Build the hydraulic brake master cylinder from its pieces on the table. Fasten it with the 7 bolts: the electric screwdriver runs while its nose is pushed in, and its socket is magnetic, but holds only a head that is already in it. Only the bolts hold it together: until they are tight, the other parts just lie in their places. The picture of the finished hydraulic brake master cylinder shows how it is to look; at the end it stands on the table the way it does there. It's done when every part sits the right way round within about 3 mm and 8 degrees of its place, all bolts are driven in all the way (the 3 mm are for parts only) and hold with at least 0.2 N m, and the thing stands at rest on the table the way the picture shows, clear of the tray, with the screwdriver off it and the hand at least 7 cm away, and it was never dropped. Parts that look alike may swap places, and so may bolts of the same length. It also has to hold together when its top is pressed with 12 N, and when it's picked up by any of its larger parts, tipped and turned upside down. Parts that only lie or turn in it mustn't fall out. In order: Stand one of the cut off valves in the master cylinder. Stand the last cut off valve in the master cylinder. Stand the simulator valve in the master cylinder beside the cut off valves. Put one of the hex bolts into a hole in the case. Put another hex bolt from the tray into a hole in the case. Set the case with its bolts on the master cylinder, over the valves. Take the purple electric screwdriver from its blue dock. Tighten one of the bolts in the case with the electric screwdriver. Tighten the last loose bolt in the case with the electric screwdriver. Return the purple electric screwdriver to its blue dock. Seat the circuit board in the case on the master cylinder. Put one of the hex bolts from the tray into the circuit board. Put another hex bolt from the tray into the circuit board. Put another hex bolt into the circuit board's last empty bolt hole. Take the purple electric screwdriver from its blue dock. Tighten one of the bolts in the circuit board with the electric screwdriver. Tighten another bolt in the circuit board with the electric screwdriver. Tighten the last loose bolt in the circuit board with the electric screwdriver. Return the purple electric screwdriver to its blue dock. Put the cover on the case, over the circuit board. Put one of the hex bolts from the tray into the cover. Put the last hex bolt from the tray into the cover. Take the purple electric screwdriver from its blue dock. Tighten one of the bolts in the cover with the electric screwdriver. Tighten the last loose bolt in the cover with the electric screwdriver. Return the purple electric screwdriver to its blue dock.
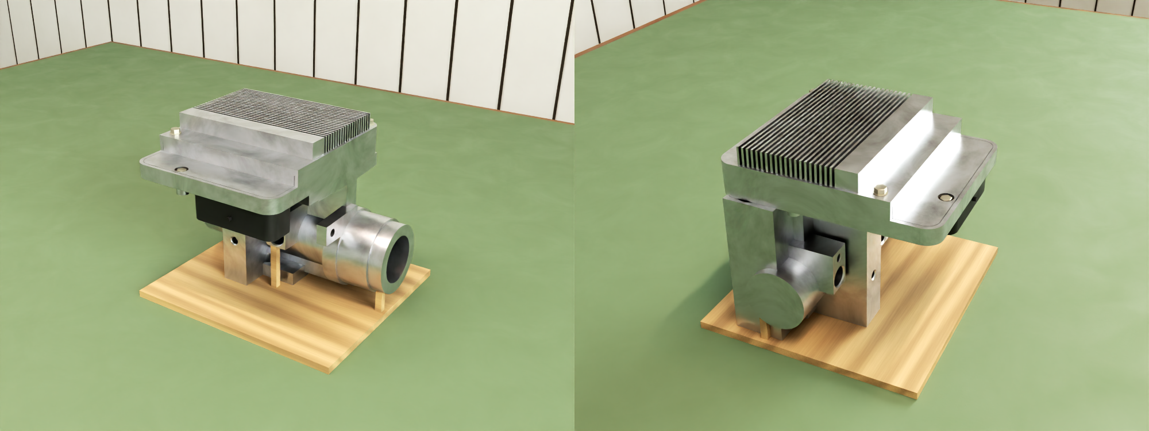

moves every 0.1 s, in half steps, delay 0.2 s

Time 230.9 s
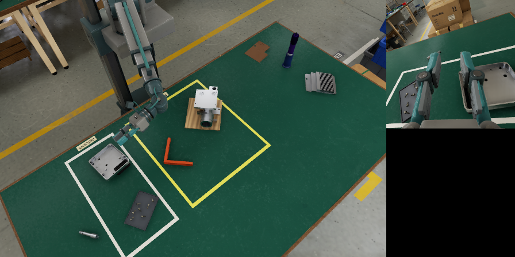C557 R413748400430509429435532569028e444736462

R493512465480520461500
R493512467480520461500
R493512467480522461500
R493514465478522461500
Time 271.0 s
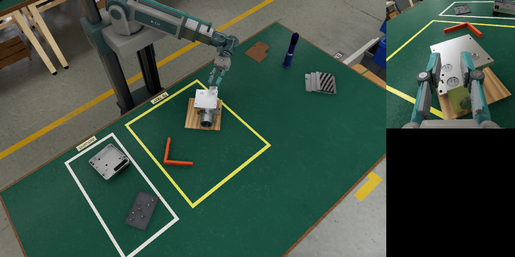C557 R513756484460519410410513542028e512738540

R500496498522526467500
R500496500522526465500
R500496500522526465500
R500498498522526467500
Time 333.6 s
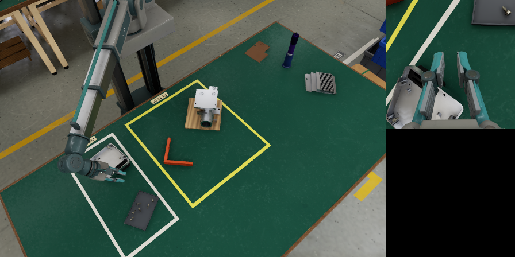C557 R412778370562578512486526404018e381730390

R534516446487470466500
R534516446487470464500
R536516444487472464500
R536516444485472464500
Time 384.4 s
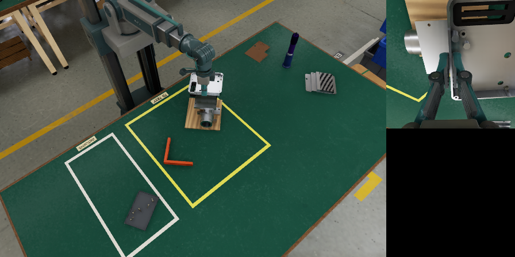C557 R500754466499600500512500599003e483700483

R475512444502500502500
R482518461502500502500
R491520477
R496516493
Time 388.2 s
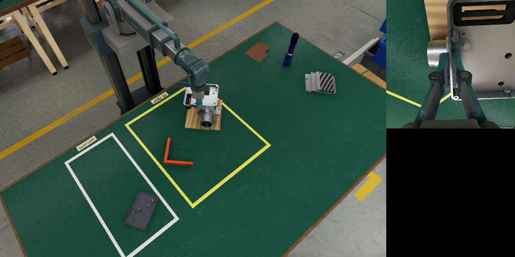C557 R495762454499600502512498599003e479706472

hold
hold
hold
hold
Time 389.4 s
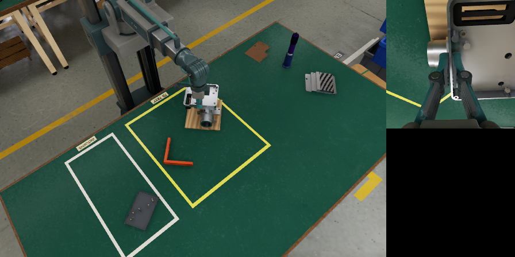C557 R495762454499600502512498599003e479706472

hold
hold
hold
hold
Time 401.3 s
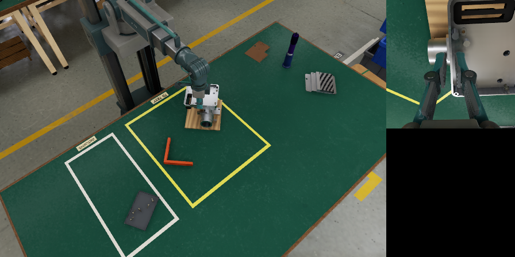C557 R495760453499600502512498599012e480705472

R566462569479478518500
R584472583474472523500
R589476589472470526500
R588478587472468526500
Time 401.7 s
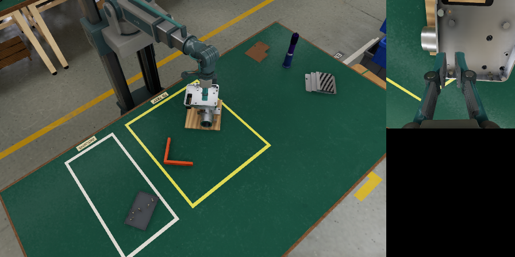C557 R503752461492599493503507600012e487698479

R586476585472468526540
R586476585472468526540
R586476585472470526540
R588478585472470526540
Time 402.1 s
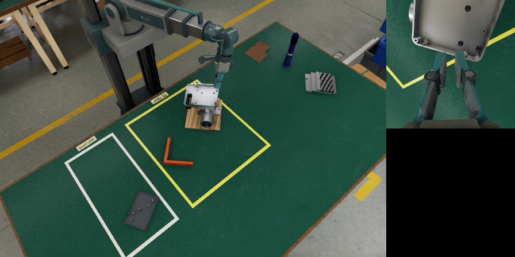C557 R517748475480595475483522596014e505697499

R586476583472470526528
R585476581472468526500
R585476581470468526500
R586478583470470526500
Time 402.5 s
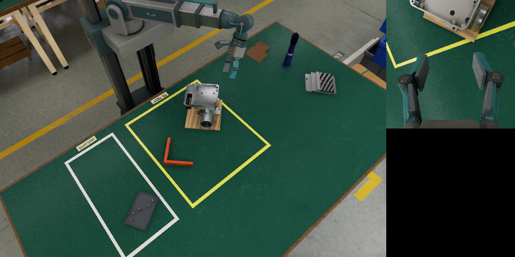C557 R531744488472586457463532587062e521698518

R586480585472470526500
R584480585472470526500
R584480583472468526500
R582482588472468526500
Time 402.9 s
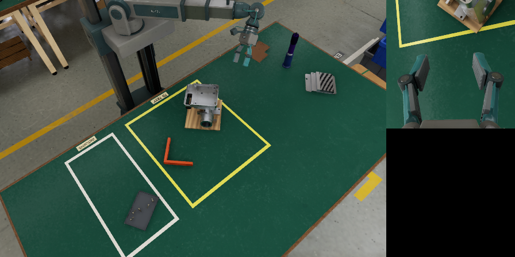C557 R545741502469573439444538574062e536700538

R585484589472468526500
R587484593472470526500
R591482590470470526500
R593480590470470526500
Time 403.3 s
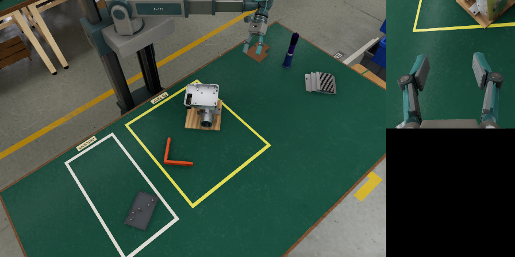C557 R557738514472560425429539558062e548705557

R595476587470468526500
R595474587472468526500
R592472586472468526500
R593472588472470526500
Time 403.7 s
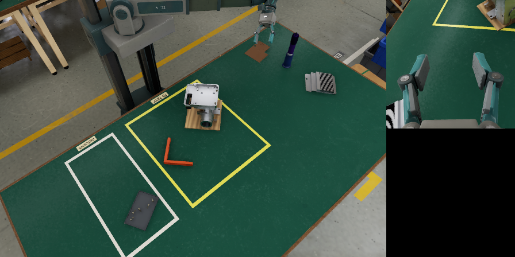C557 R572735528478543412415535539062e560710576

R591470588472470526500
R590474586470468526500
R590484584470468526500
R592508584470468526500
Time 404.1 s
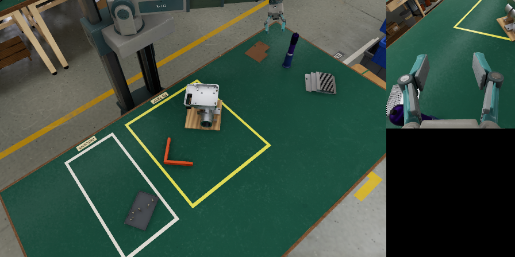C557 R589730544490524404404524516062e569714592

R589538582474470523500
R577576571477476519500
R562606555483482516500
R547628540488486511500
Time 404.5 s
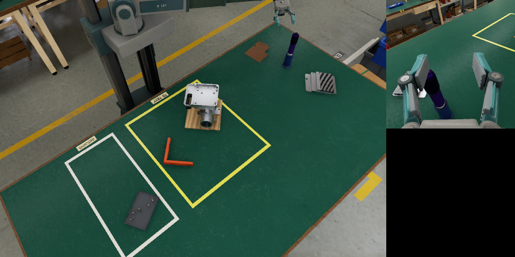C557 R604732558505509400401511496062e576722606

R534638530492488510500
R523634522491490508500
R516622519493492507500
R511596516495494505500
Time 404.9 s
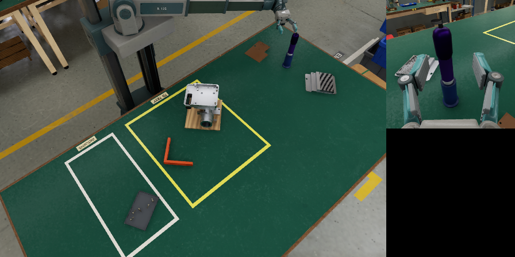C557 R612752565512501401401504488062e581743613

R509566513
R505536507
R502518502500498502500
R500506500
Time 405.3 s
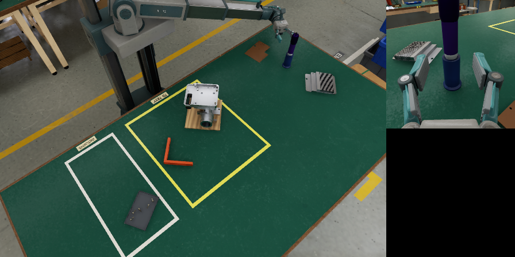C557 R614767567515499401401501485062e582759615

hold
hold
hold
hold
hold
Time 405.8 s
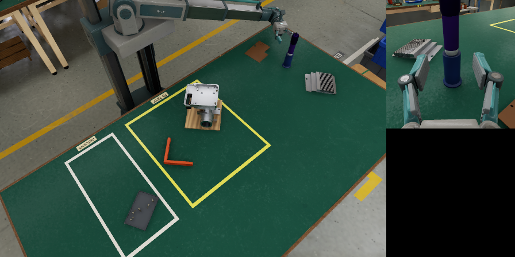C557 R614768567516499401401500484062e581761616

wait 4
R500500498500500500497
R502500489
R504500477500500500491
R506502458
R507502444
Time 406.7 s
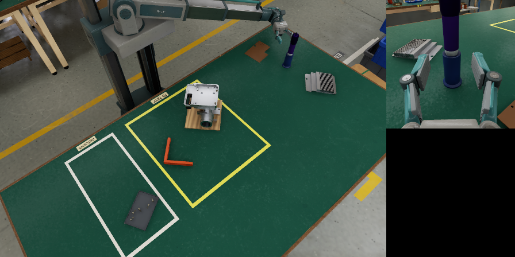C557 R614768566516499401401500484056e581761615

R508504437
R510502437500500500497
R511500441
R512498445500500498497
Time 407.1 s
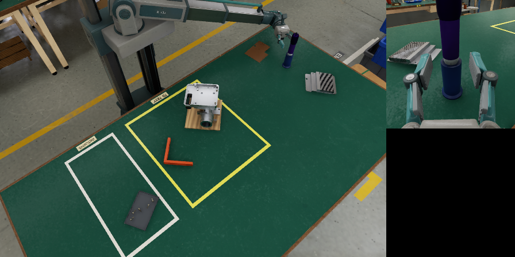C557 R615769558516499401401500484050e582762608

R509500453
R506502466
R502502479500500500500
hold
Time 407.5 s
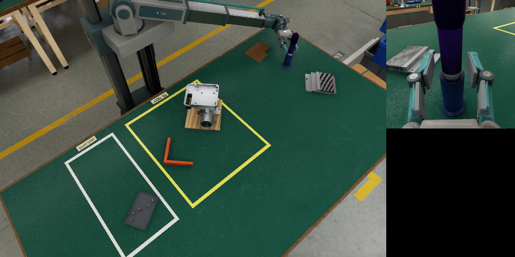C557 R616769550516499401401501484046e584762600

hold
R500500500500500500460
R500500500500500500460
R500500500500500500460
R500500500500500500460
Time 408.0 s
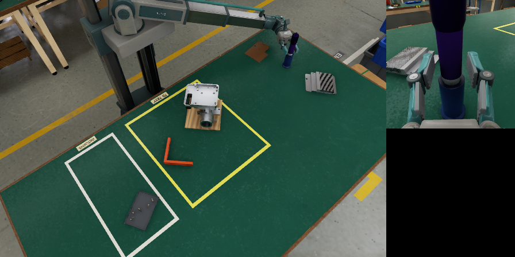C557 R617769547516499401401501484046e584762598

R500500500500500500470
hold
hold
hold
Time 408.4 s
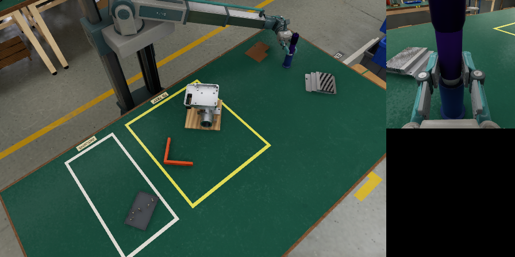C557 R617769547516499401401501484029e584762598

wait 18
R502490500
R500476500
R500450500
R496426501
R496410499
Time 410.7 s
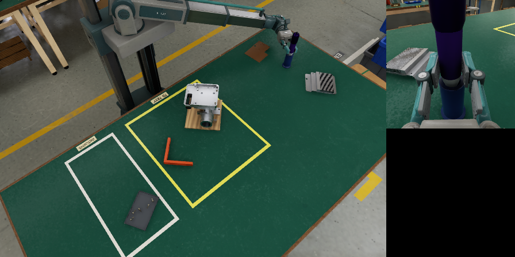C557 R617767547516499401401501484029e584761598

R496402499
R486404491498502500500
R472412481498504500500
R444430462498508500500
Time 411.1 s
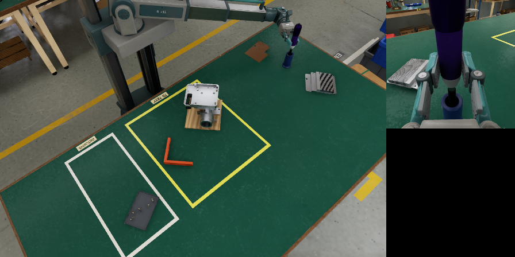C557 R616755547516499401401501484029e583749598

R420450444500512500500
R401468432500514500500
R394478427500516500500
R392482427498516500500
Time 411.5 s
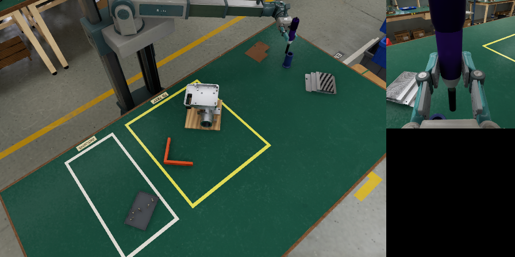C557 R607742541512499401401500488029e578739594

R390484428498516498500
R388486426500516498500
R388486426500516500500
R385486425500518500500
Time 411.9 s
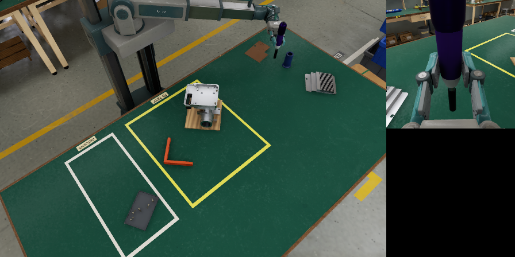C557 R590740529503498400400500497029e565736584

R385486425500518500500
R387486422500518500500
R389484422500516500500
R389482422500516500500
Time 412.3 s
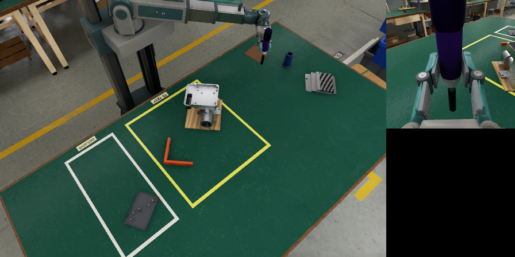C557 R574738519495499400400501505029e552734573

R385480425500516500500
R383480425500518500500
R383482425498518500500
R384484427498518500500
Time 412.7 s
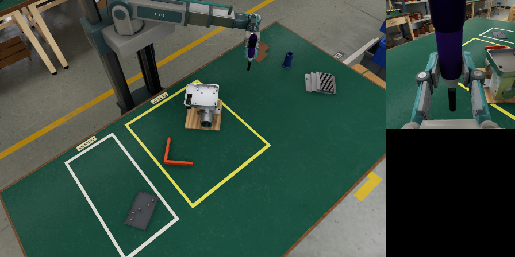C557 R553735505485499401401501515029e539731562

R384484427500516500500
R382484427500516500500
R382488429500516500500
R391500432500516500500
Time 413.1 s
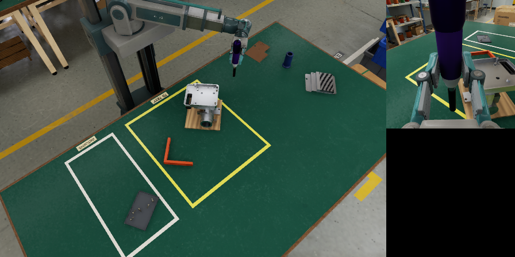C557 R537733494476499403403501524029e526729551

R404512435500514500500
R429520451500512500500
R453520466
R475514485
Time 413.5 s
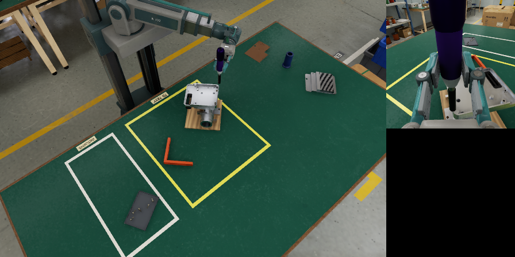C557 R519732483468499405405501532029e513728541

hold
hold
hold
hold
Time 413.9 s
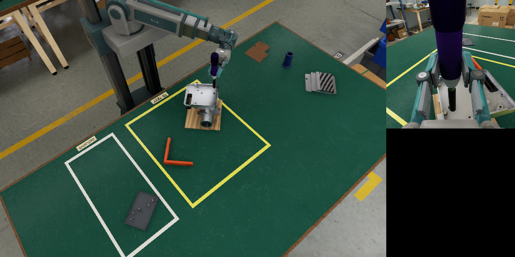C557 R512735479465499406406501535029e508730537

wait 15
R502500500
R506500499
R508500498
R510498498
R509498496
R509500494
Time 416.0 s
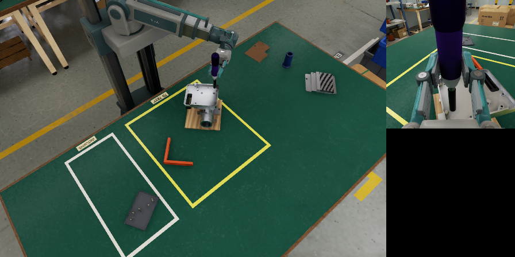C557 R513735478465499406406501535029e509730537

R509500494
R511502496
R510504498
R508506498
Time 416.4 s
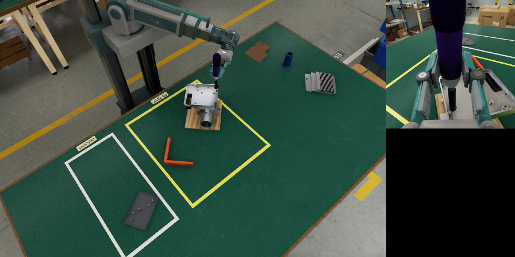C557 R515735478465499406406501535029e511730536

R504508497
R500510498
R500510498
R500508500
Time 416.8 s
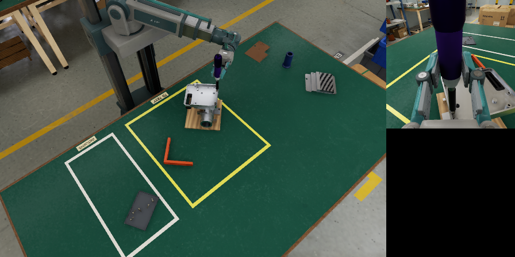C557 R516736477465499406406501535029e512731536

R500498500
hold
hold
hold
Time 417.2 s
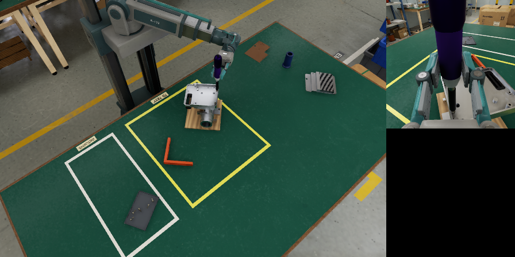C557 R516737477465498406406501535029e512732536

hold
hold
hold
R500500498
hold
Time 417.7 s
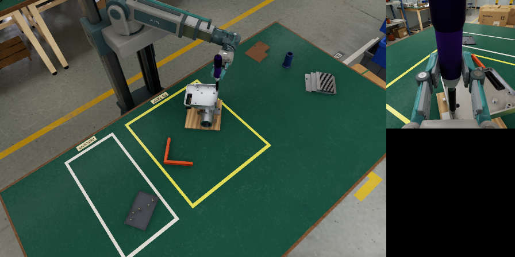C557 R516737477465499406406501535029e512731536

R499502496
R499502496
R499502494
hold
hold
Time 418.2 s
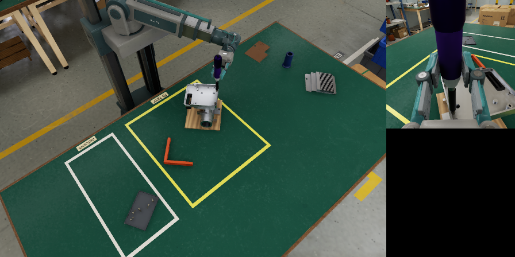C557 R516737477465499406406501535029e512731536

R501500496
R502500498
R500500500
R501500504
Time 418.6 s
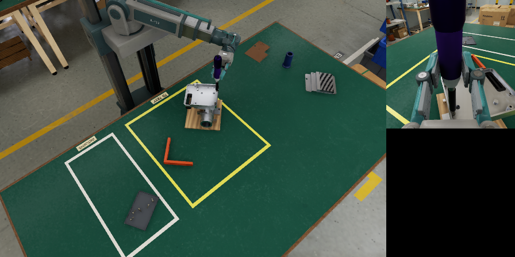C557 R516737476465499406406501535029e512731535

hold
R499502506
R499500504
R499500504
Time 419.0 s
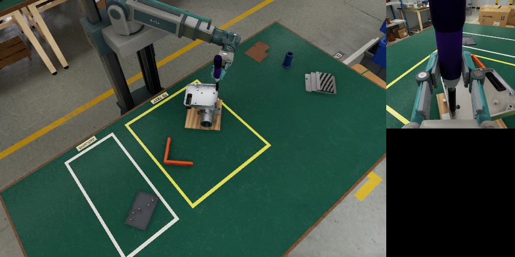C557 R516737476465499406406501535029e512732535

R501500504
hold
R500500500
hold
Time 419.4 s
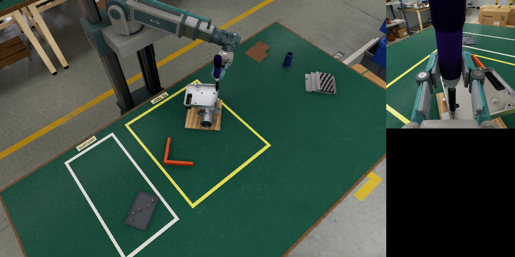C557 R516737477465499406406501535029e512732536

hold
hold
hold
hold
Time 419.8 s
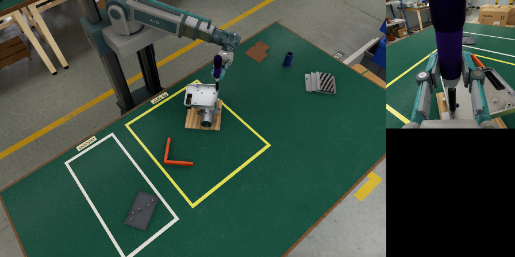C557 R516737477465499406406501535029e512732536

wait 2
R500500500
R500504500
R500506500
R502506500
R502506502
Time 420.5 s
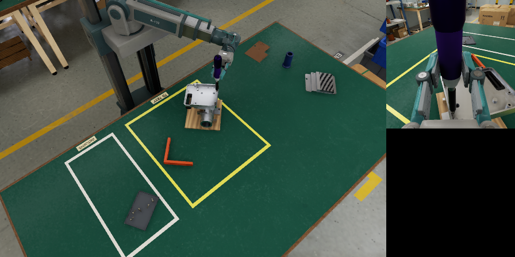C557 R516737477465499406406501535029e512732536

hold
R500506502
R498504502
R498504500
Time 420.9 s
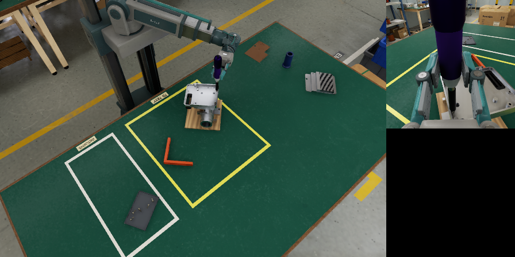C557 R516738477465498406406501535029e512733536

R498504498
hold
R499504496
R502504498
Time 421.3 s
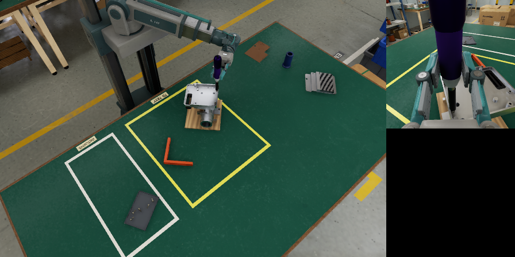C557 R516738477465498406406501535029e512733536

R502504500
hold
hold
hold
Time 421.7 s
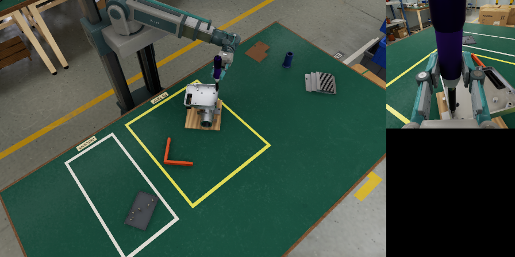C557 R516738477465499406406501535029e512733536

hold
hold
hold
hold
